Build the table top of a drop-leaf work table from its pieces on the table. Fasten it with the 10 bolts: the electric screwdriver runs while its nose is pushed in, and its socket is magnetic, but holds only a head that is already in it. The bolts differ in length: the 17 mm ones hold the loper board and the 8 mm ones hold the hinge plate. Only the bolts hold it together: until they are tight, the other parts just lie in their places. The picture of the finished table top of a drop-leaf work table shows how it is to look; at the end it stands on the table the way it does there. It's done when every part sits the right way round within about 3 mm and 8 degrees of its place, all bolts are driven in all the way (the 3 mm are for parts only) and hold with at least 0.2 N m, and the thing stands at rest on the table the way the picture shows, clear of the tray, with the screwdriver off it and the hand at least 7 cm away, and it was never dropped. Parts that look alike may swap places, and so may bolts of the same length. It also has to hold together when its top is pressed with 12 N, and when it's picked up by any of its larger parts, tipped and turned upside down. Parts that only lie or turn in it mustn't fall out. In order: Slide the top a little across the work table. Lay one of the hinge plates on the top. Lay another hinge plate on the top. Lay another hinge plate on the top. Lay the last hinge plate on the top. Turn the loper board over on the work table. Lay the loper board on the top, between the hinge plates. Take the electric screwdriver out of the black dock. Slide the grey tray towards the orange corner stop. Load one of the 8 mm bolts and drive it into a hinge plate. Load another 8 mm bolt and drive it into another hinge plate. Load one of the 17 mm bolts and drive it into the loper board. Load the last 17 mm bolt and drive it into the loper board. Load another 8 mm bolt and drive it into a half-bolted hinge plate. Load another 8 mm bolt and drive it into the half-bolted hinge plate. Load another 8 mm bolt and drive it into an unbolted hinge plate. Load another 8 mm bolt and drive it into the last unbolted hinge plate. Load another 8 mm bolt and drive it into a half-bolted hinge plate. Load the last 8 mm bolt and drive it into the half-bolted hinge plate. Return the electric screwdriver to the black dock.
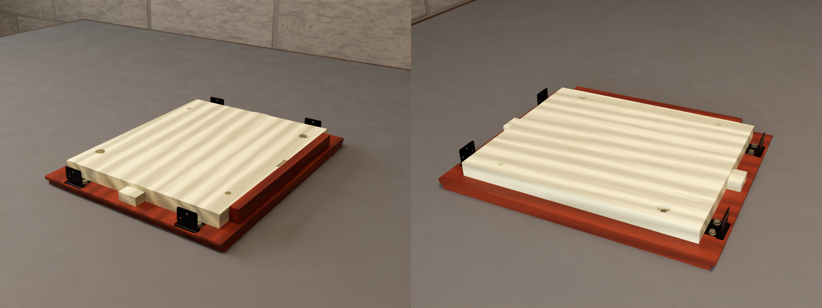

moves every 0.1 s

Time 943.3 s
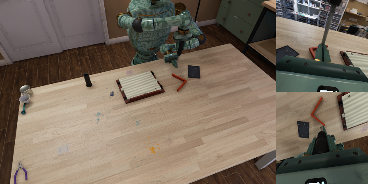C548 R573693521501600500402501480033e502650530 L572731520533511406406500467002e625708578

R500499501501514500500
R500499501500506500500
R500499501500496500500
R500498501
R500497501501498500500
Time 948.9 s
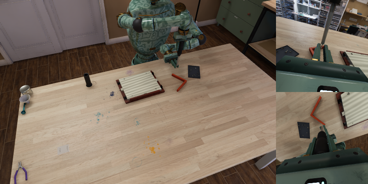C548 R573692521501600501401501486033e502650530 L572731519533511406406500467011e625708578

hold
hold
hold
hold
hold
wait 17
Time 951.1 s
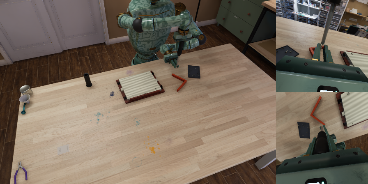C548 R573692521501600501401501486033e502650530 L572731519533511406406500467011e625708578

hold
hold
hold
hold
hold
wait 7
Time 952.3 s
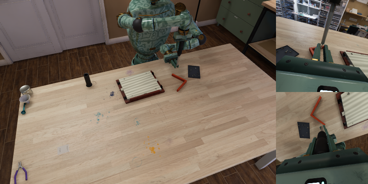C548 R573692521501600501401501486033e502650530 L572731519533511406406500467011e625708578

hold
hold
hold
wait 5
Le498491494
Le495478485
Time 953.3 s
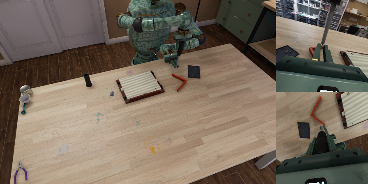C548 R573692521500600501401501486033e502650530 L572732520533512406406500467011e625706577

Le490468479
Le486465478
Le482463479
Le478462480
Le475463482
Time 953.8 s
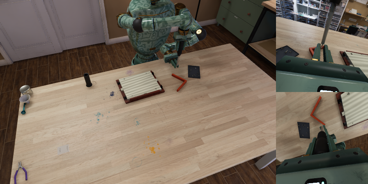C548 R573692521500600501401501486033e502650530 L572731520532511406405500467011e617688566

R499496501 L499498504e481476489
R499493501 L498498508
R500488501 L496498512e503510502
R500485500 L496499513
R495484496499504500500 L499502507501498503500
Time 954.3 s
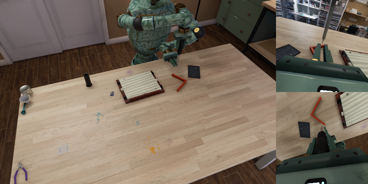C548 R573689521500600501401501486033e502647531 L571731524533512406406500467011e614686564

R488486490499509500500 L504506498503495507500
R478491480500516500500 L509513490505490514500
R469497472501522500500 L514518486506485521500
R466504469500519500500 L517518489505482524500
R466507468500514500500 L519514494503480525500e511505506
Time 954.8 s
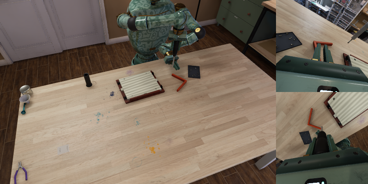C548 R561686509501600500401501514033e492646527 L577738519545530416418478448011e615686565

R465512469500508500500 L520511498501478526500
R465515469 L520508501498478525500
R466517469 L519507503496478524500
R466516468 L519506504495477524500
R467516470 L518504506495476523500e513501508
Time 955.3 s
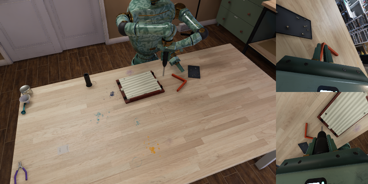C548 R543695491501600501402501521033e477652523 L588743519557552436464446424011e623690569

R468517472 L518503507494476522500
R474519478 L517502507493476522500
R482520484e489516496 L517502507492476522500
R491516492 L517501507492475521500
R497510498 L516501508493475521500
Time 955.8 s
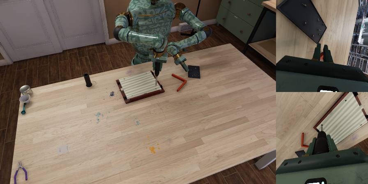C548 R531705481501600501402501521033e470659520 L598744523557569454524433429011e631690575

R500504502 L515501507493475521500
L515501507493475521500
L514500505494475520500
L514499504494474520500e516503515
L513499503495473520500
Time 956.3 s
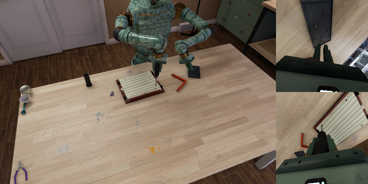C548 R531707481501600500402501521033e470660520 L606745526545584470575446461011e639690582

L512500503496473520500
L512499501497473520500
L511500499498474519500
L509500497501473519500
R500499500 L508499495503473519500
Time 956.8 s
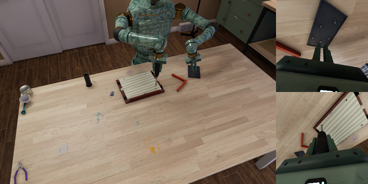C548 R531706481501600500402501521033e470660520 L612746526524596484597477508011e645690588

L507499492505474518500
L506499491506476517500
L503499492505481513500
L502499495504487508500
R499498501 L501499498502494504500
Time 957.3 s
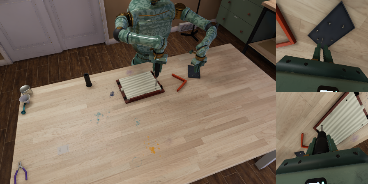C548 R531707481501600500402501521033e470660520 L614746522501600499589500545011e644689587

hold
hold
hold
hold
hold
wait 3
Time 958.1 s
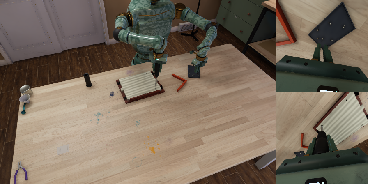C548 R531707481501600500402501521033e470660520 L614746522500600499589501546011e644689587

hold
hold
hold
hold
hold
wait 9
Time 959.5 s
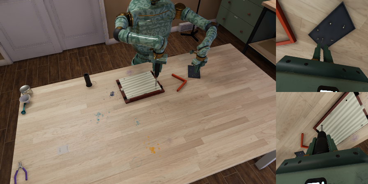C548 R531707481501600500402501521033e470660520 L614746522500600499589501546011e644689587

hold
hold
hold
hold
hold
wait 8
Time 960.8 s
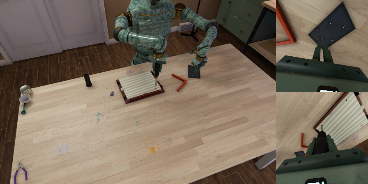C548 R531707481501600500402501521033e470660520 L614746522500600499589501546011e644689587

hold
hold
hold
hold
hold
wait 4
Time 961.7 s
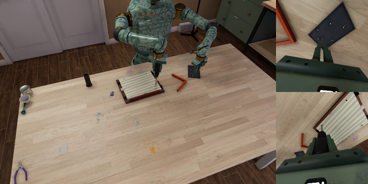C548 R531707481501600500402501521033e470660520 L614746522500600499589501546011e644689587

hold
hold
hold
hold
hold
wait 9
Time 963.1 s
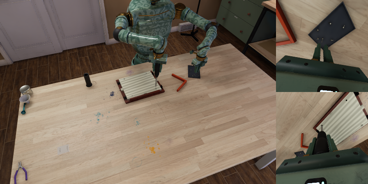C548 R531707481501600500402501521033e470660520 L614746522500600499589501546011e644689587

hold
hold
hold
hold
hold
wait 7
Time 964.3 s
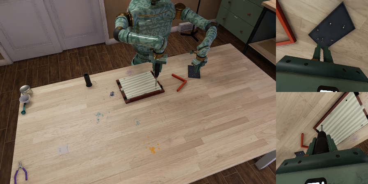C548 R531707481501600500402501521033e470660520 L614746522500600499589501546011e644689587

hold
hold
hold
hold
hold
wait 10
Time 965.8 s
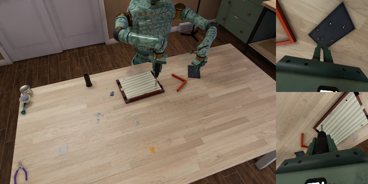C548 R531707481501600500402501521033e470660520 L614746522500600499589501546011e644689587

hold
hold
hold
hold
hold
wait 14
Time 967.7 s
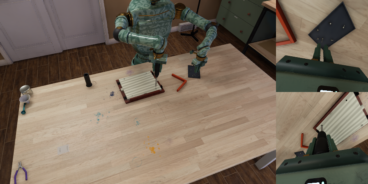C548 R531707481501600500402501521033e470660520 L614746522500600499589501546011e644689587

hold
hold
hold
hold
hold
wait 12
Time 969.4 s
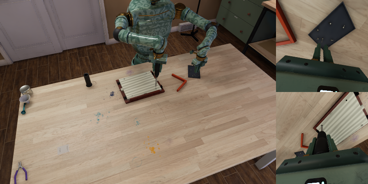C548 R531707481501600500402501521033e470660520 L614746522500600499589501546011e644689587

hold
hold
hold
hold
hold
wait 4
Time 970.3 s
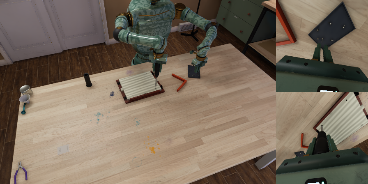C548 R531707481501600500402501521033e470660520 L614746522500600499589501546011e644689587

hold
hold
hold
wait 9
L500499500500500500503
R500501501 L500502501
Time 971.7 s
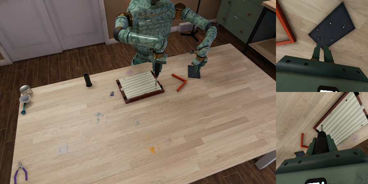C548 R531707481501600500402501521033e470660520 L614746522500600499589501546014e644689587

R500504501 L500507501500500500495
R500507501 L500513501
R500508500 L499516501
R500507501 L499516501
R500503501 L500513501
